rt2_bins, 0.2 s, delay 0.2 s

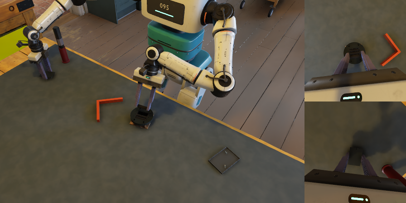R 524 -536 15, 0 0 -100, -89 -45 0, 48. L 437 99 92, 36 1 -93, 31 -95 11, 47. Base. Camera 1030 609 930, -55 -42 -72, -61 79 0

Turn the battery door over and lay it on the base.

0 128 128 128 128 128 128 180 128 128 121 128 128 128 180 128 128 128
